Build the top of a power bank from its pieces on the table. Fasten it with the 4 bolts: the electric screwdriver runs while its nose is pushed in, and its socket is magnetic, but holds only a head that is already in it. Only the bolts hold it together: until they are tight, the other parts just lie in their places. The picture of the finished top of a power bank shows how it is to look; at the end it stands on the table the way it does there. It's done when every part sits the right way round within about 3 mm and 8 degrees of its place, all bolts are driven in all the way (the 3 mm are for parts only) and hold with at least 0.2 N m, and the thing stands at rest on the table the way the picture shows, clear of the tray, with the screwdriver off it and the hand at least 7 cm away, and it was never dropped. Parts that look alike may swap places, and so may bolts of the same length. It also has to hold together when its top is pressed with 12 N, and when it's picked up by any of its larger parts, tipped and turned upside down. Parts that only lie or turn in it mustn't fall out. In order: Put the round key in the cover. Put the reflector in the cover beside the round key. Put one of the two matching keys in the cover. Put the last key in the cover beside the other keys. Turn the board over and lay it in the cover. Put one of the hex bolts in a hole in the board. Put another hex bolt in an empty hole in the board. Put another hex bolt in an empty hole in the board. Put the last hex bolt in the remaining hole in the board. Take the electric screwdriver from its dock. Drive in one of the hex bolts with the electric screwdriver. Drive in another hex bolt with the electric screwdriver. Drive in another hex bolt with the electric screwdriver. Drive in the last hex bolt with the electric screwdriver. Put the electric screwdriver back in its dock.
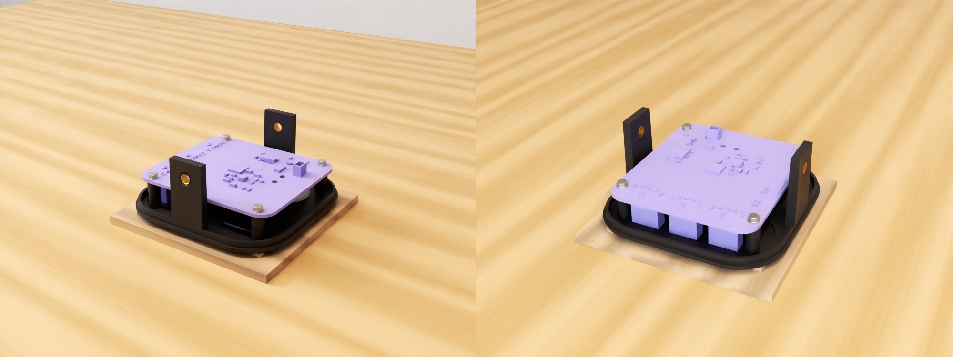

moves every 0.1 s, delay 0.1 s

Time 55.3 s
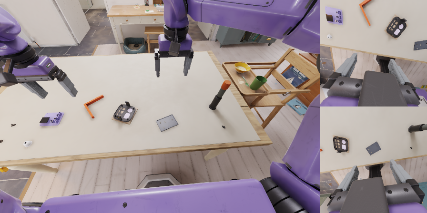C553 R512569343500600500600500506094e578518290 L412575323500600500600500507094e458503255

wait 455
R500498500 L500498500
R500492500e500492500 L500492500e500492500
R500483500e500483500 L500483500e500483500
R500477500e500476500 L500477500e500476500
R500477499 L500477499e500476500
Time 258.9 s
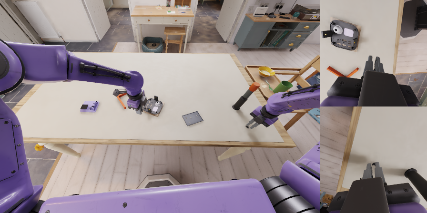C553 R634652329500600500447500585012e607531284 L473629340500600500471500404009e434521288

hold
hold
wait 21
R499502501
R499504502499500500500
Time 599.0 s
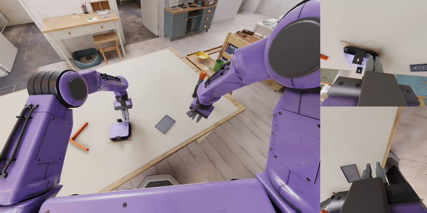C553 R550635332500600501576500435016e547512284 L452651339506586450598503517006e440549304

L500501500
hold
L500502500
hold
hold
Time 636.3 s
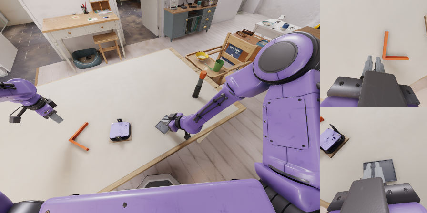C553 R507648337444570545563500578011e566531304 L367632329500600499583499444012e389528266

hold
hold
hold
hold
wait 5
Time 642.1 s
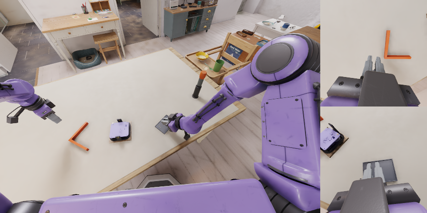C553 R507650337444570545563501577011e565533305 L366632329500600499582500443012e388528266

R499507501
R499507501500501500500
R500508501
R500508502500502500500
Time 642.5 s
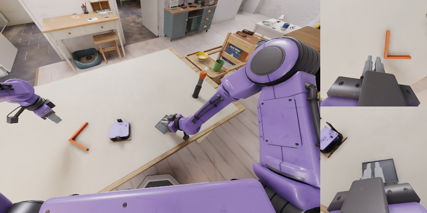C553 R506652337445570546564501577011e564535306 L366632329500600499582500443012e388528266

R500508502
R500508501
R500509500
R500508500
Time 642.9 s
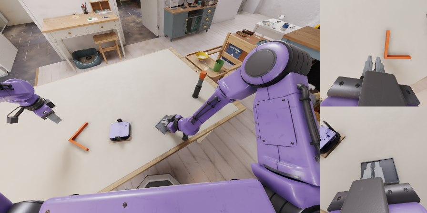C553 R506654338445570546565501576011e563536307 L366632329500600499582500443012e388528266

R500508500
R500507500
R500506500
R500505501
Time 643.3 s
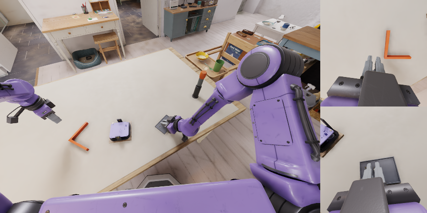C553 R506657338445570547565501576011e562539309 L366632329500600499582500443012e388528266

R500504501
hold
hold
R500500499
hold
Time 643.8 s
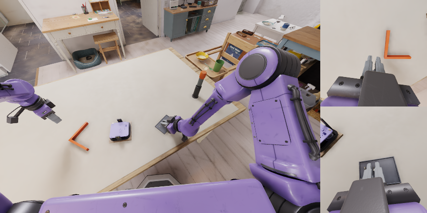C553 R506657338445569547565500576011e562540309 L366632329500600500582500443012e388528266

hold
hold
R500500500
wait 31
R500500500500500500489
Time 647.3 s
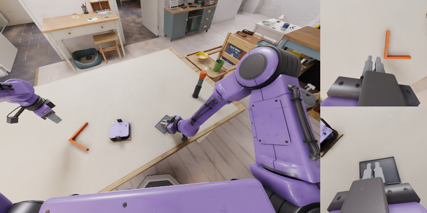C553 R506657338445570547565501576011e562539309 L366632329500600499582500443012e388528266

hold
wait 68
R500494499
R501486499
R497476498497504503500
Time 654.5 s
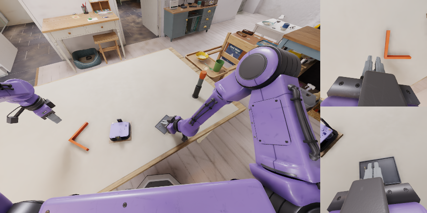C553 R506657338445570547565501576006e562538308 L366632329500600499582500443012e388528265

R493468497492510506500
R484471493484521511500
R477478490476531516500
R472487487471538520500
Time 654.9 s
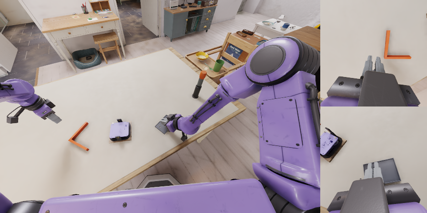C553 R504649337446570547573511567006e564532305 L366632329500600499582500443012e388528266

R469492486468542522500
R468495485468544523500
R468496485468545523500
R468496485468546523500
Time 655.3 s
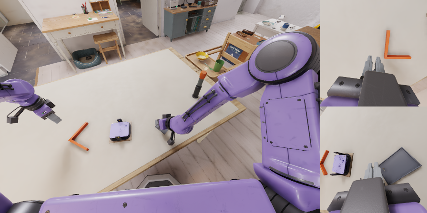C553 R494646333450573546587544523006e562533305 L366632329500600499582500443012e388528266

R468496485469547523500
R468496484469547523500
R468495484470548522500
R469495484471548522500
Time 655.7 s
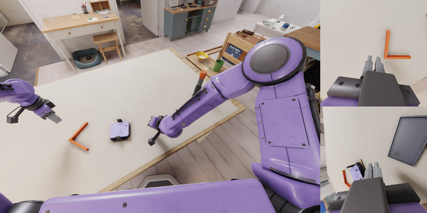C553 R485645329455577545571562466006e561537308 L366632329500600499582500443012e388528266

R469496484471548522500
R469497485472549522500
R468497485473550522500
R468496485474550521500
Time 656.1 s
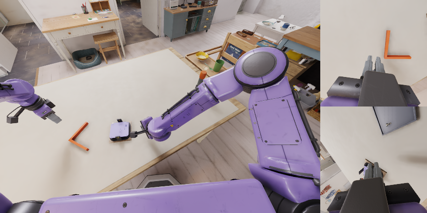C553 R476644325459580544534559427006e561543311 L366632329500600499582500443012e388528266

R468496485474550521500
R469495485475551521500
R470495486476551521500
R471495486477551520500
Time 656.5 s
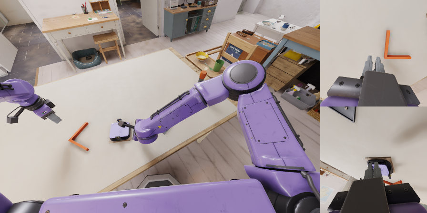C553 R467642321463583542479537410006e557553314 L366632329500600499582500443012e388528266

R471497486479549519500
R476506488483541516500
R482518490487531512500
R490525493492519507500
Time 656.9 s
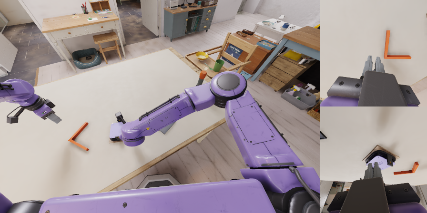C553 R458641317468585541432509427006e551563315 L366632329500600499582500443012e388528266

R495526496
R499520498
hold
hold
